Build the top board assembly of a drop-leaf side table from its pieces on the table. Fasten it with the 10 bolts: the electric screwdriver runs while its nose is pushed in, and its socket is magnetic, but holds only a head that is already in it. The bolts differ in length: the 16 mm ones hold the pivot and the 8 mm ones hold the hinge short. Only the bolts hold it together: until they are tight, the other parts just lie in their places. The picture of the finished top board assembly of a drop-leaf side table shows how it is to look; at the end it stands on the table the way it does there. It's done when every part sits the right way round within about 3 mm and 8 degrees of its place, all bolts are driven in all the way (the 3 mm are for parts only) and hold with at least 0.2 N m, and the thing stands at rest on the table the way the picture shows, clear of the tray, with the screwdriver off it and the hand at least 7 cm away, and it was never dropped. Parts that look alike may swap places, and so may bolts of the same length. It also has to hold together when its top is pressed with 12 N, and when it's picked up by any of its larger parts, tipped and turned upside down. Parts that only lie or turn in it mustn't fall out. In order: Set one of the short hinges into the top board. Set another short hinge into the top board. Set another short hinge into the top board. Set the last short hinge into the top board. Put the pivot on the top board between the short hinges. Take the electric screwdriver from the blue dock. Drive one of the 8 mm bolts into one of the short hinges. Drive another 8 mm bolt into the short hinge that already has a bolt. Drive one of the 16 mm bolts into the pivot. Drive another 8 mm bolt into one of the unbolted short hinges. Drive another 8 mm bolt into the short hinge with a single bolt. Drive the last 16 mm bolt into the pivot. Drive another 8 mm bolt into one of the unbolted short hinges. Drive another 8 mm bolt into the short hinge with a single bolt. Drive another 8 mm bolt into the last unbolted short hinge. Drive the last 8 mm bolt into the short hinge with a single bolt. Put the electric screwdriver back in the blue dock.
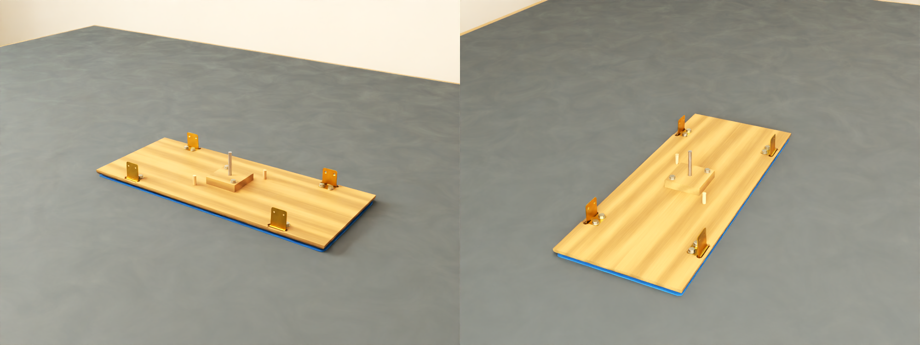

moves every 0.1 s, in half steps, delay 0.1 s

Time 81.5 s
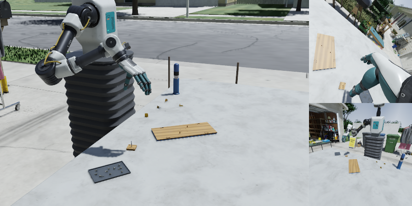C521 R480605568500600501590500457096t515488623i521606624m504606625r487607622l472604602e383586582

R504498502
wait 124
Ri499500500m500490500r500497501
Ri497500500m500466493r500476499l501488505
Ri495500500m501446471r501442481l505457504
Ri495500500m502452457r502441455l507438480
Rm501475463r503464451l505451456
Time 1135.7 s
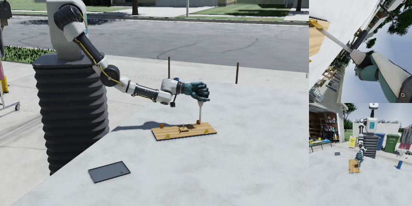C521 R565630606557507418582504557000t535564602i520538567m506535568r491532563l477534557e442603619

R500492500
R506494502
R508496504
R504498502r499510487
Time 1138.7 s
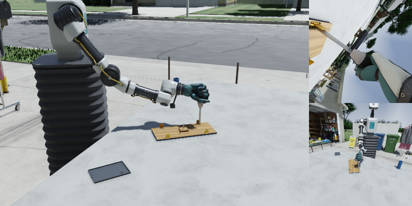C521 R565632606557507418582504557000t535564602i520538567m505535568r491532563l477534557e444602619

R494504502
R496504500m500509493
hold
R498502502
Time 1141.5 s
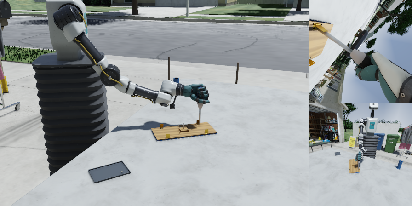C521 R565633606557507418582503557000t535564602i521538567m505536568r491533563l477534557e444602619

hold
hold
hold
Rm500509493
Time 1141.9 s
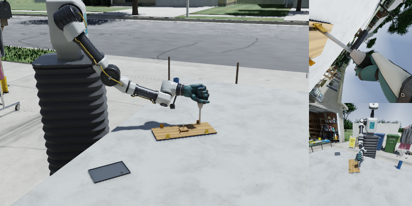C521 R565633606557507418582503557000t535564602i520538567m505536568r491533563l477534557e444602619

hold
hold
R496504504498496500500i500509491
R500500506498488500500r499509486
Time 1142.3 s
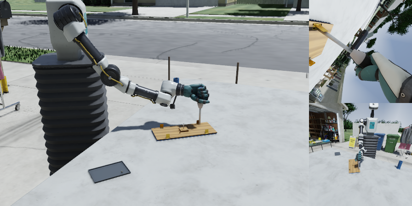C521 R565633607557507418582504558000t535564602i520538567m505536568r491532563l477534557e444602619

R494498504500484496500
R476498495507490484500
R460502487511496472500
R451506482513498466500
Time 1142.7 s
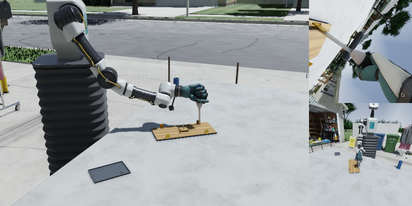C521 R562632605563504423577493563000t535564602i520538567m505535568r491532563l477534557e438605614

R449510482513500464500
R451512482513500464500
R457514484511498470500
R466512491509498478500
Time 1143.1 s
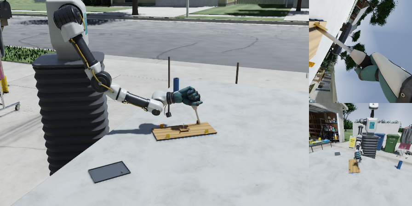C521 R553633602564497423572469561000t535564602i520538567m505535568r491532563l477534557e432608610

R478508495504500486500
R488504498i501509491
R492500500
R492494498
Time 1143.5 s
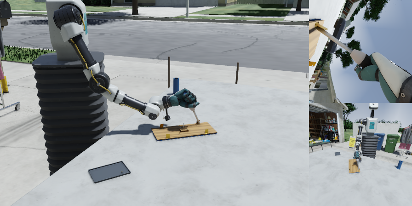C521 R550634600563494423570462560000t535564602i520538567m505535568r491532563l477534556e431609610

R490486498m500509493
R486474496
R486468496
R490478498i501509492
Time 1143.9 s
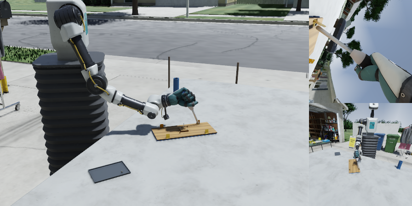C521 R548631599563494423570463561000t535564602i520538567m506535568r491532563l477534556e427610608

R496490502
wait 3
R498494502
hold
hold
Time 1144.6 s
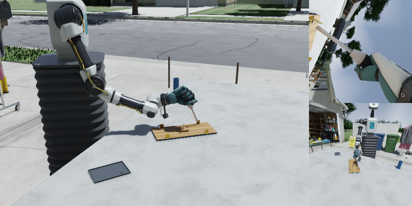C521 R548630599563494423570463561000t535564602i520538567m506536568r491532563l477534556e426610608

Rm500510494r500510487
hold
hold
Rr499510487
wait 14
Rm499509493
hold
hold
Rr498510488
hold
hold
hold
Rr499510487
hold
hold
Rm500509493
Rr500510487
hold
hold
hold
hold
hold
hold
hold
hold
hold
Rm500510494
R498486502
R498468500
R496452488502508496500
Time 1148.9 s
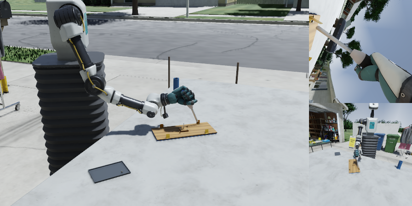C521 R548629599563494423570463561000t535564602i520538567m505536568r491533563l477534557e425611608

R489442466502518490500i500509492r499509487
R482442449502528488500m500509493
R476444441502534488500
R472450437502536490500l500509495
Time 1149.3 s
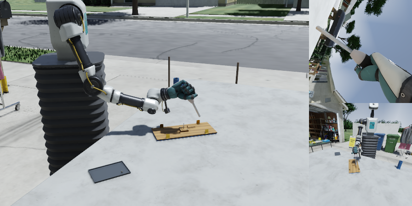C521 R545618591551491415576458550000t535564602i520538567m506536568r491532563l477534557e425611607

R470456437504538492500
R466464439506538496500i501509492
R462472441506538500500
R460480443508538502500
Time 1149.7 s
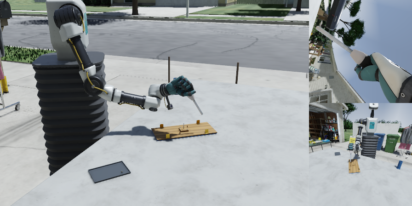C521 R538611577527492404584454528000t535564602i520538567m506536568r491532563l477534557e425611607

R460486443510538504500
R460494447510538508500
R458500452512536510500
R456504456514534512500r499509486
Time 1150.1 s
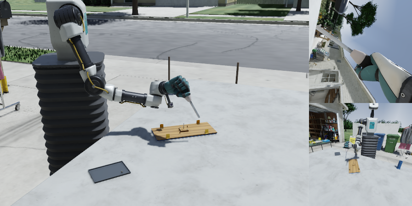C521 R529610564501498400590457502000t535564602i520538567m506536568r491532563l477534557e427610607

R453506460515532515500
R455510464515532517500l501509495
R455514466517530517500
R457518470517528519500
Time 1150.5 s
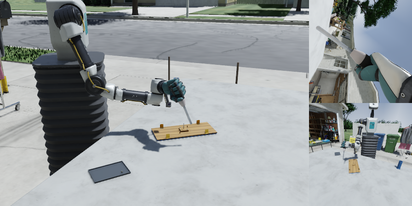C521 R519613556478507403592469477000t535564602i520538567m506536568r491532563l477534557e428610607

R459518477519526521500
R461520483519524523500
R460522487521522523500
R460524491523520523500
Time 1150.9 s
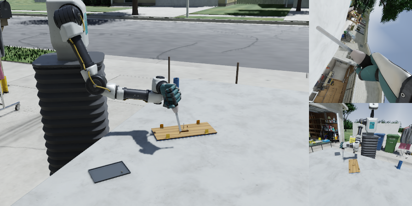C521 R510618551460514410590488458000t535564602i520538567m506536568r491532563l477534557e428609606

R462522493523518523500
R464524497523516523500
R466522501521514521500
R472518503519512519500
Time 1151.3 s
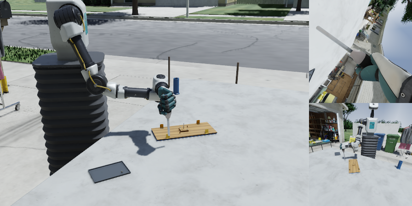C521 R502625549446520418584511447000t535564602i520538567m506536568r491532563l477534557e429609606

R482510503514508512500
R490504502510504506500
hold
hold
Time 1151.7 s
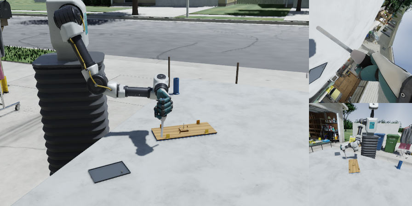C521 R498628550441522423580523445000t535564602i520538567m506536568r491532563l477534557e430609606

hold
Ri501509491
hold
B499499500
B497496500
B493491500
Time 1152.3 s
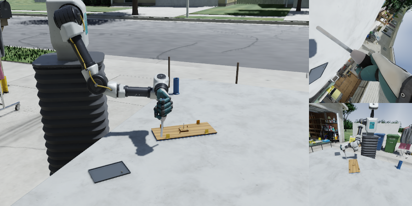C521 R498628549441522423580523445000t535564602i520538567m506536568r491532563l477534557e429609605

R496496500 B489486500
B485482500
B482477500
B479473499
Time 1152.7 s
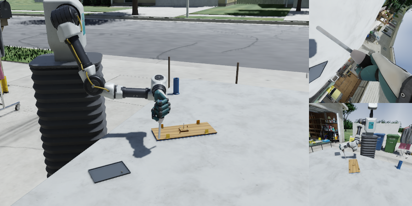C521 R494628543441522423580523445000t535564602i520538567m506536568r491532563l477534557e424609597

B476470499
Rm499509493 B474468500
B473466500
Rl500509495 B471464499
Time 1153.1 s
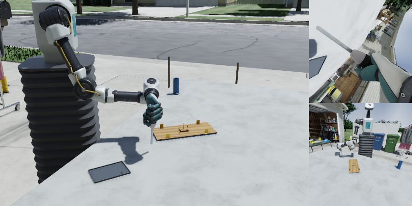C521 R484628529440522423580523445000t535564602i520538567m505536568r491532563l477534557e414609583

B471463499
B471462500
Rr500510486 B471463500
Rm500509493 B472465499
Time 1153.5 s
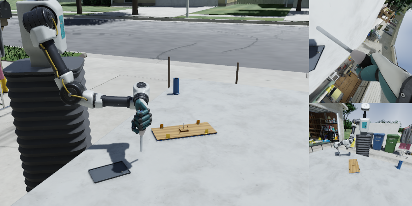C521 R473628512440522423580523445000t535564602i520538567m505535568r491532563l477534557e403609567

B474467499
B477471500
B479474500
B481477500
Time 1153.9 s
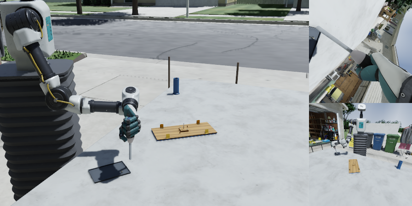C521 R463628497440522423580523444000t535564602i520538567m505535568r491532563l477534557e394609553

B485481500
B489485500
B493490500
hold
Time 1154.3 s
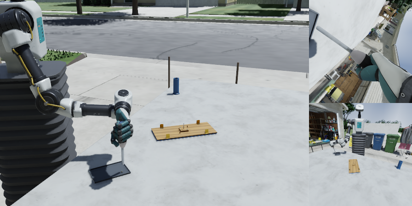C521 R458628489440522423580523444000t535564602i520538567m505535568r491532563l477534557e390609546

hold
hold
hold
Rr499510487
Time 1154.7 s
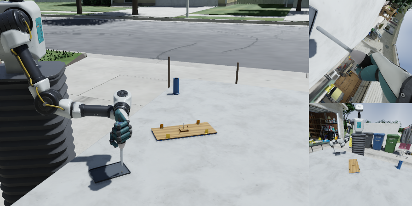C521 R458628490440522423580523444000t535564602i520538567m505535568r491532563l477534557e390609546

hold
Ri502509492
Rl501509494
Ri501509492
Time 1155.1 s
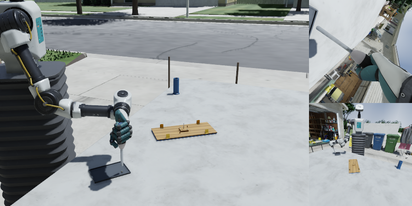C521 R458628489440522423580523444000t535564602i521538567m505535568r491532563l477534557e390609546

hold
Rl501509495
Rm500510494
hold
hold
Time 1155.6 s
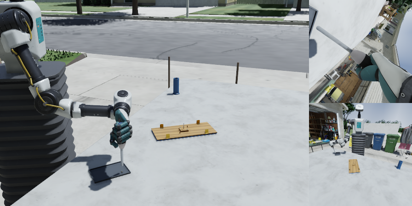C521 R458628489440522423580523444000t535564602i520538567m506536568r491532563l477534556e390609546

hold
R498496502
R496506498
R492516496
R492522496
R496522500m500509493
